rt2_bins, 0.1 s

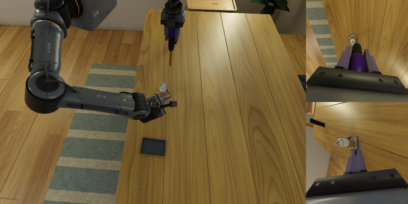R 454 -219 123, 2 74 -67, 64 -52 -56, 2. L 422 -7 335, 3 -2 -100, 100 8 3, 35. Base. Camera 622 -757 918, -21 54 -81, 93 36 0

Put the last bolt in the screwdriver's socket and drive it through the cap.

0 125 137 131 140 112 140 244 131 121 129 127 128 128 187 128 128 128
